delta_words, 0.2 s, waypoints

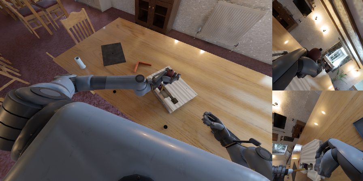R 378 527 123, -75 -1 66, 54 56 62, 0, tips 18 39 107, 24 50 109, 6 43 72, -13 41 64. L 236 419 287, 95 -3 -30, -30 1 -95, 0, tips 39 -59 105, 24 -37 70, 6 -36 70, -12 -33 65. Base. Head 21 62. Camera 647, 0 88 47, 100 0 0

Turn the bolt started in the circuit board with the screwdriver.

R left 1 tipaway 0t500500500i500500500m500500499r500500500 L left 10 near 15 cw 17t499496498i499492486m502489490r501489487 B500500500
